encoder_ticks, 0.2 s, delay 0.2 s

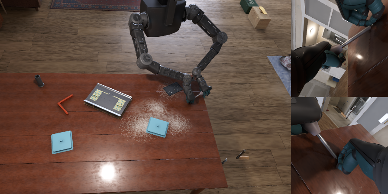R joints 67 12 -98 74 33 -59 79, 599 32 -4, 0 0 -100, 100 7 0, 0, tips 16 41 106, 20 49 107, 6 45 63, -10 43 56. L joints 61 40 -103 96 -20 -65 84, 619 190 22, 57 34 -75, -82 31 -48, 0, tips 36 -63 103, 20 -35 71, 6 -34 71, -9 -30 65. Torso joints 402. Base. Camera 1374 -792 1419, -53 28 -80, 37 92 8
2814,2182,932,2888,2421,1373,2946,0,16,41,106,20,49,107,6,45,63,-10,43,56,2745,2503,871,3135,1816,1310,3007,0,36,-63,103,20,-35,71,6,-34,71,-9,-30,65,402,0,0,2048

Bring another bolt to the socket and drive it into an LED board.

2812,2182,931,2887,2421,1373,2946,0,20,60,93,24,34,94,6,45,63,-10,43,56,2745,2496,874,3133,1821,1304,2998,0,35,-64,102,21,-44,57,5,-47,58,-10,-43,52,402,0,0,2048
